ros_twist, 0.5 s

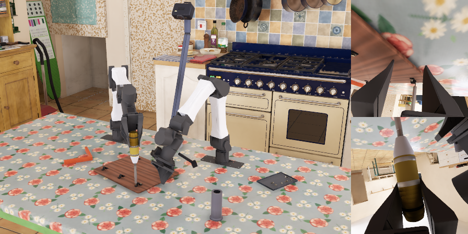R 472 93 957, 64 60 -48, -68 73 0, 36. L 378 170 783, 27 -44 -86, 83 55 -2, 55. Camera 1764 1012 1600, -83 -47 -32, -49 87 -1

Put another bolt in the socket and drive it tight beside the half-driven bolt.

right_twist: {linear: {x: -0.001, y: 0.001, z: 0.005}, angular: {x: 0.02, y: 0.01, z: -0.01}}
right_gripper: {position: 0.026}
left_twist: {linear: {x: 0.000, y: 0.000, z: 0.000}, angular: {x: 0.00, y: 0.00, z: 0.00}}
left_gripper: {position: 0.055}
